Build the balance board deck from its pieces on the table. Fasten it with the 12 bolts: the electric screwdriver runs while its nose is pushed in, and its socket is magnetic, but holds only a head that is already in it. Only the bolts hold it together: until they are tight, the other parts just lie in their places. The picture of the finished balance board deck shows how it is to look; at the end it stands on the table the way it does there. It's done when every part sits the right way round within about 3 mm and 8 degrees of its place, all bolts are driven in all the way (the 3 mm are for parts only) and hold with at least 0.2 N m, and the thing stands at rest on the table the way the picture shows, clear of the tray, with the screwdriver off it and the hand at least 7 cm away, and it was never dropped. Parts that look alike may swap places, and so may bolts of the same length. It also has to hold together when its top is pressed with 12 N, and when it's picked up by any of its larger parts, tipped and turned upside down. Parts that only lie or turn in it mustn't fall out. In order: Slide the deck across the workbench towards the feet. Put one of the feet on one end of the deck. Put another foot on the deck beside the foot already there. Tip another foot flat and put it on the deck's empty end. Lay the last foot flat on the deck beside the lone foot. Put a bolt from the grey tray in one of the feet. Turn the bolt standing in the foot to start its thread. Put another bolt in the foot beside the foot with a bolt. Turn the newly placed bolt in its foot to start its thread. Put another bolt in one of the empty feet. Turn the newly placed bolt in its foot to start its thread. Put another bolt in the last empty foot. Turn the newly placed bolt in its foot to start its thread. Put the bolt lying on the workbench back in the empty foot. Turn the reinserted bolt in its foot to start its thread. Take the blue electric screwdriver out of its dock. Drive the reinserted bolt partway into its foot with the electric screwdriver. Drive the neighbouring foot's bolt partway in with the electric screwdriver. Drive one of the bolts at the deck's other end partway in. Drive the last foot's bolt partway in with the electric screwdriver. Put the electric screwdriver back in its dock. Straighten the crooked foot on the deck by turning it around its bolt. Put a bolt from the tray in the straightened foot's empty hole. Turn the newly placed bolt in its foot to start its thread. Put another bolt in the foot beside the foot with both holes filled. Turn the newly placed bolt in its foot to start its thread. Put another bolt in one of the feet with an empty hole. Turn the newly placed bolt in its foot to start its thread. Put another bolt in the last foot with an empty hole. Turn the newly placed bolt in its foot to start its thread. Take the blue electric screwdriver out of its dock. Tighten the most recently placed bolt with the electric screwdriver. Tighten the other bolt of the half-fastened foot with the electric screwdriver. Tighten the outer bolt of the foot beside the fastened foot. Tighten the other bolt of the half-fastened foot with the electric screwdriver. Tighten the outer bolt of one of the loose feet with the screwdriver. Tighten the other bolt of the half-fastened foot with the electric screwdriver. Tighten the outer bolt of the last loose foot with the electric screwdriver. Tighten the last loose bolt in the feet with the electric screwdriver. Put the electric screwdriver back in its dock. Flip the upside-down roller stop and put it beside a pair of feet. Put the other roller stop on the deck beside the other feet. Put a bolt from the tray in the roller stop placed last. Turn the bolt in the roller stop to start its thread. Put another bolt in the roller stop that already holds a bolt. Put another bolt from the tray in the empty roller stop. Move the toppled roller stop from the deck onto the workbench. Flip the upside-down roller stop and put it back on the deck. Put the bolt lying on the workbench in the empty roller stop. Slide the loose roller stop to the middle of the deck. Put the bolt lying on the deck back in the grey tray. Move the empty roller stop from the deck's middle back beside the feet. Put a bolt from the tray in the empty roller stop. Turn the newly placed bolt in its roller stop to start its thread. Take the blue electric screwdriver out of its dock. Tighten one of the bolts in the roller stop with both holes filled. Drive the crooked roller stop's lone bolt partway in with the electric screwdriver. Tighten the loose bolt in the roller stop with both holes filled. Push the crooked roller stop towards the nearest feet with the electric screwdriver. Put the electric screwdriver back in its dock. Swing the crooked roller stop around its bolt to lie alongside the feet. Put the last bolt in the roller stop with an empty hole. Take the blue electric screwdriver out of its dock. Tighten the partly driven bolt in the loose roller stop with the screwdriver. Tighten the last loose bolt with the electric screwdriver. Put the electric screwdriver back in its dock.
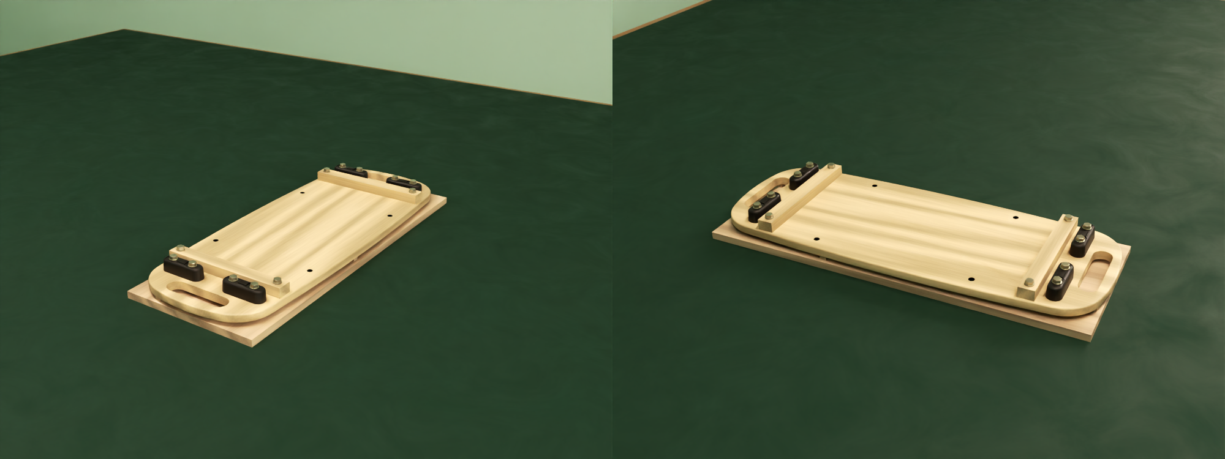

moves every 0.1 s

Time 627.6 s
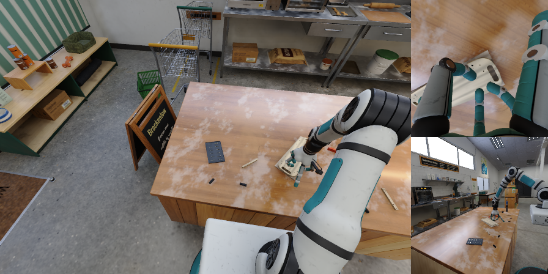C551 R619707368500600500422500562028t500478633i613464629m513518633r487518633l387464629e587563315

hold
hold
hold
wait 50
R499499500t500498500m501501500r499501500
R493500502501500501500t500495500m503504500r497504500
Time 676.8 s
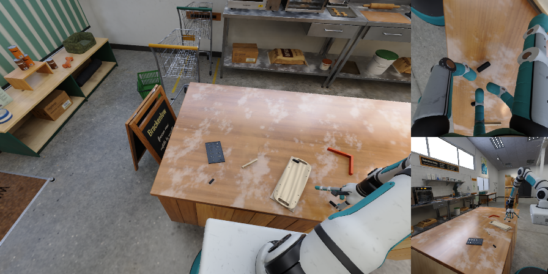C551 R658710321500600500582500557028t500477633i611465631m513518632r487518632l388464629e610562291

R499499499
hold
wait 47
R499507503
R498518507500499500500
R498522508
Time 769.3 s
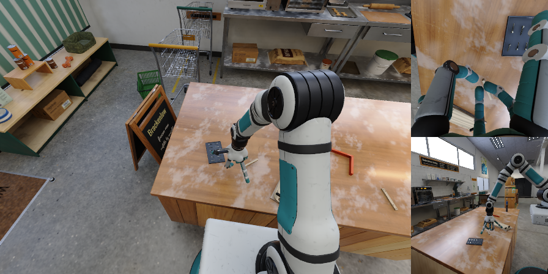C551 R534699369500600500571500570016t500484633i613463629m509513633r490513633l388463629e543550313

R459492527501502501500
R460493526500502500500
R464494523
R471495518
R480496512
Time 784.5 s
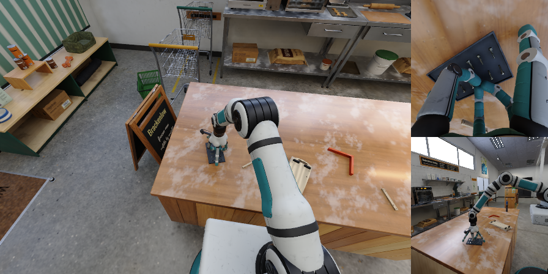C551 R518719403500600500597500523004t500490631i599468640m507508632r493508632l401468640e533582334

R505483495i501500500
R509473490i502499499m498500499l499499499
R515469482500501501500i501500500l498499499
R523473475501505502500i501499499l497499498
R530484469502511504500i502499499
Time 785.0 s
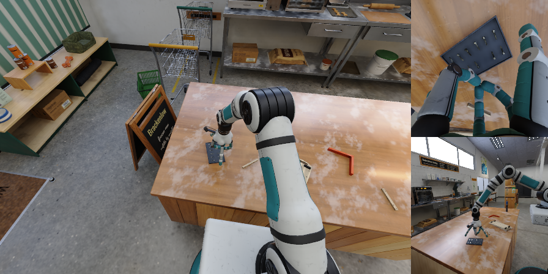C551 R524707396499600501598501520005t500490631i600468639m507508632r493508632l400467639e538568328

R534492464503516505500t500500501i502499499l498499499
R536496461503519506500l498499499
R537498459503519507500i501500499
R538499459502519508500i502499498l499500499
R537499462502518508500l498500499
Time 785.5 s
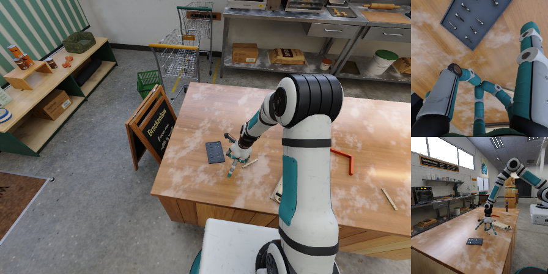C551 R543705376488599509598513487005t500490632i602467638m507508632r493508632l397466638e551555319

R533499467502515508500i501500499
R529499471503512508500l500500499
R526500472504510509500t500500499l498499498
R524500473504508511500
R524500474505507511500r502500499l501500500
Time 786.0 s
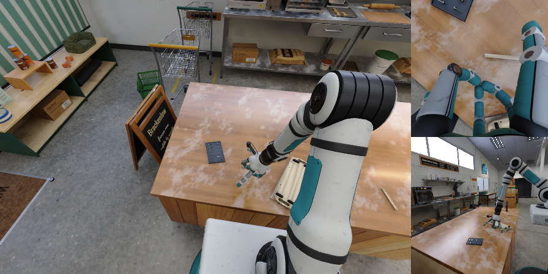C551 R558705361474595519589531467005t500490632i603467637m507508632r493508632l395466635e565551312

R526501474506507512500m499500500r501500500l502501501
R529502469507507515500
R532502465508507518500
R534501464508507519500
R535501465507507519500
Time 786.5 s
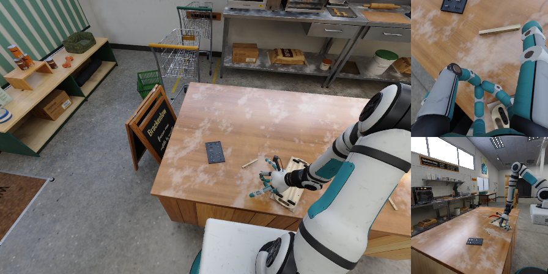C551 R573705345452580536571559462005t500490631i603467637m507509632r493508632l397467637e590555305

R535501465506507517500m499499499
R534501465505505515500
R529501469503503511500
R523501475
R515501483
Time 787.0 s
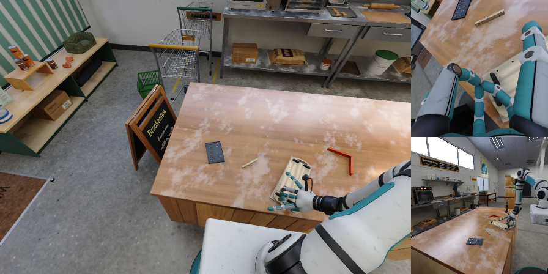C551 R589706328439564546552577462005t500490631i603467637m507508632r493508632l397467636e612565291

R509500489
R505500494500500500500
hold
hold
hold
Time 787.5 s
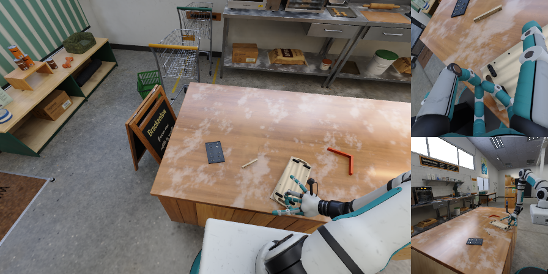C551 R592706325439564546552577462005t500490631i603467637m507508632r493508632l397467636e615565288

hold
hold
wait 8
R498501508
R497504519
R497507521
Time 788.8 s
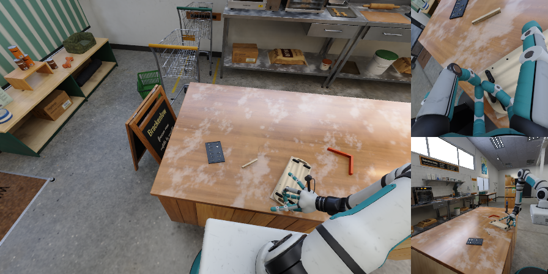C551 R592707331439564546552577462005t500490631i603467637m507508632r493508632l397467637e614566291

R497509516
R498510507
R500511501
R500508499
hold
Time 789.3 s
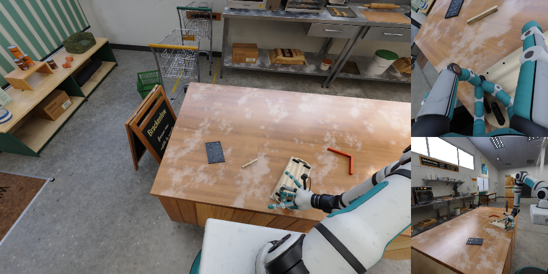C551 R591712334439564546552577462005t500490631i603467637m507508632r493508632l397467637e615572296

hold
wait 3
R500500499
R499501500
R499501500
R499501500
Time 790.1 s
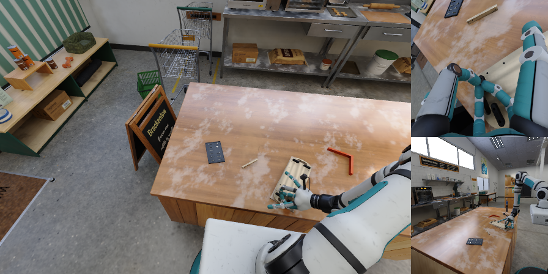C551 R591713334439564546552577462005t500490631i603467637m507508632r493508632l397467636e615572296

R500502499
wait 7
R500500499
hold
hold
R499500500
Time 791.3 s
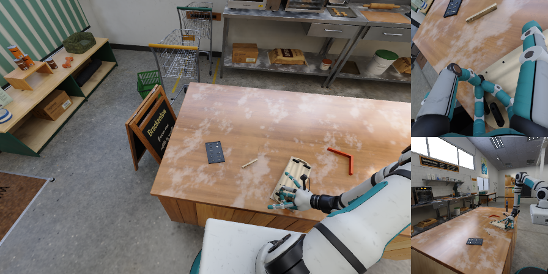C551 R591714334439564546552577462005t500490631i603467637m507508632r493508632l397467636e616573296

hold
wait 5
Ri501499499m499500499l498499499
R499500499t500498501i505498496m500501500r500501500l495498497
Rt500497501i508497493m501503500r499503500l492497494
Ri508498494l493498494
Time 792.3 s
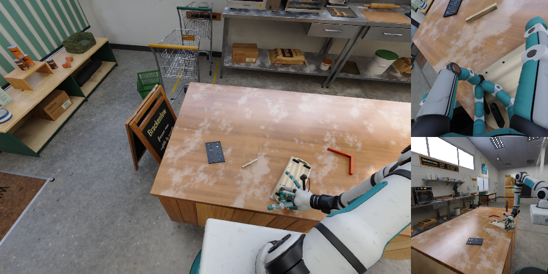C551 R591714334439564546552577462007t500488632i609465632m507508631r493509632l390464632e616573296

Ri506498495
Rm501504502
R500500499r500501501l498499498
Rm501505503l497499497
hold
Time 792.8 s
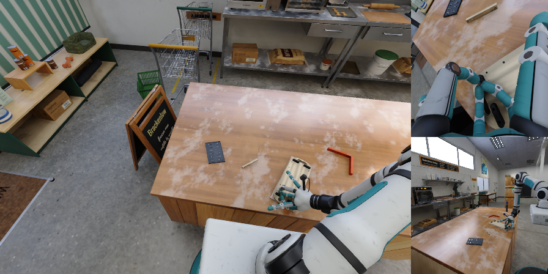C551 R591714334439564546552577462009t500487632i612464630m508508631r492510632l388464630e616573296

R501500499m501506503l499499498
hold
R501500499l498499498
R501500499m501506503l498500498
Rt500499500m501507503r499502500
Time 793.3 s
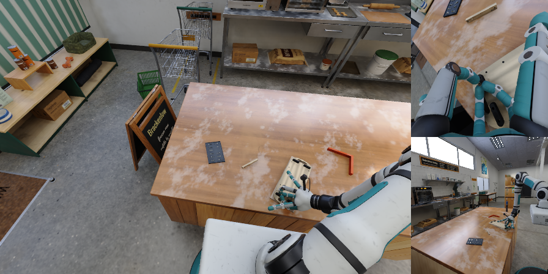C551 R592714333439564546552576462009t500487632i611464630m508509632r492511633l389464631e616573296

Rt500498500m502508503r498503500l498500498
Rm502509503l496499496
Rr498503501l496499496
R500500498t500499500m503509504r498503502
Rt500498500m503510504r497504502l496499496
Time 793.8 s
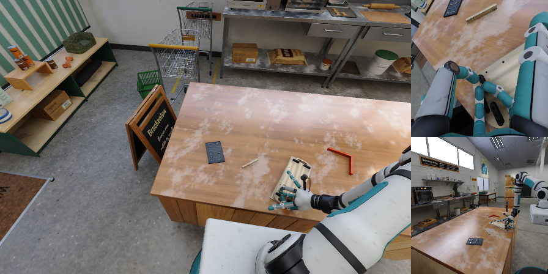C551 R592713333439565546552576462013t500485632i611464630m509512632r491512632l390465632e616572296

R501499498t500499500
R500499499t500497500m504511504r496506502l496498496
R500499500t500499500
R500498500t500497500m505511503r496506501
R500497499m505510503r496506501l499499498
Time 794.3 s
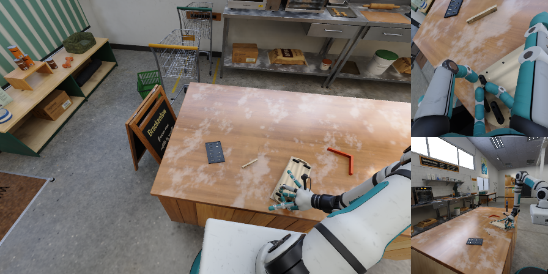C551 R592712333439565546552576462022t500482632i611464630m511517633r489516633l388463630e615571296

R499495499t500498500l499500499
R499493499
R499490500m502503501r501498500l498500498
R499486500m499495498r502496499l497499497
R500488499m497492497
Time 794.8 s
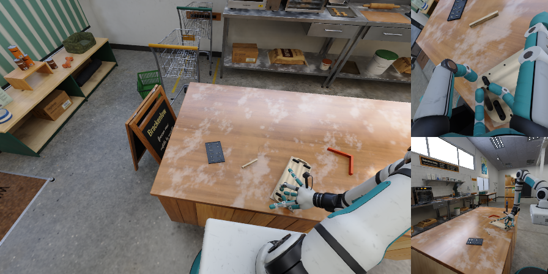C551 R591708333439564546552576462031t500480632i611464630m515524635r487519633l389464631e613568294

hold
Rr501499500
hold
hold
hold
R499498501502496496500t500503500m498497500r502497500l499500499
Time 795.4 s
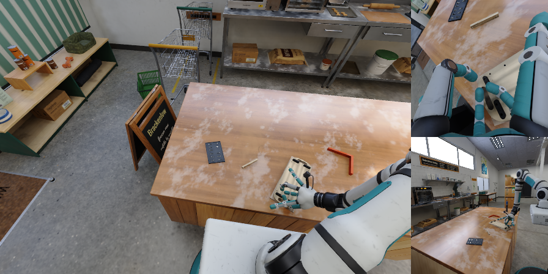C551 R592707333439565546552576462024t500480633i611464630m512517633r488516633l388464630e612567294

R497494503505489487500t500502499i501500499m499498499r501498499
R496492503507482479500t500508495i499500501m496493495r505494495l501500501
R497493502508477475500t500514490i496501503m492489491r508489491l504501503
R498496502507474473500t500514489i494502505m492489490r509489490l506502505
R498497502506471473500t500508495i493502505m495493495r505493495l507502506
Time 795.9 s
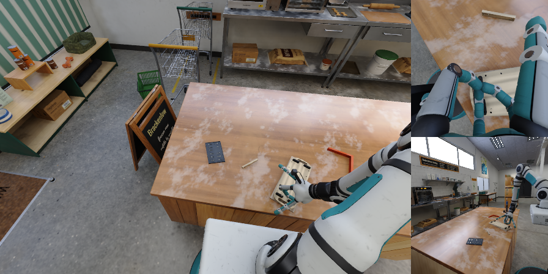C551 R591705335454582534587549499000t500494624i607465634m506506626r494507626l393465634e601556296

R497497501505469475500t500490508i505499495m504507506r496507506l495498495
R497497501505468477500t500490508i507498494l493498494
R498497501504467478500m503507506l496499496
R498498501503466480500l496499496
R498498501503464483500
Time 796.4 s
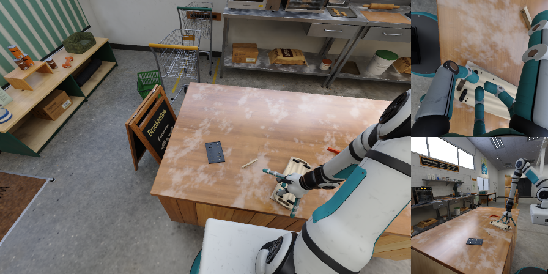C551 R590704335475595519581510558017t500484632i613463629m510513633r490513632l389464631e587548298

R498498501503462485500
R499499500502462486500
R499500500502461488500
R499500501503460490500
R499500501503459491500
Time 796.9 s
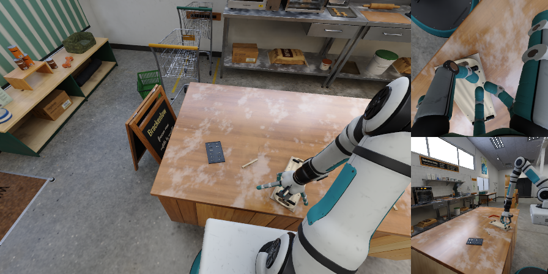C551 R590704336487599510520493598017t500484632i613463629m510513633r490513632l388464629e580546300

R499500500502458492500
R499500500502457493500
R499501500502458494500
R499501499501458495500
R500500500501457495500
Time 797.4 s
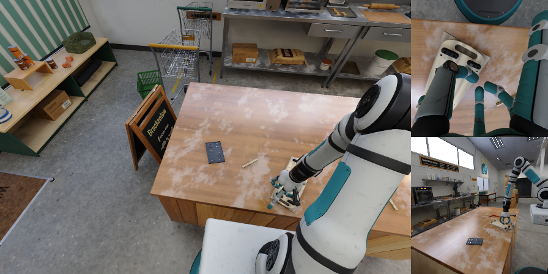C551 R590705336493600505450492586017t500484632i613463629m510513633r490513632l388464629e577546302

R500500500500457495500
R499500499500458495500
R499500499500458496500
R499501500499461496500
R498505502499469497500
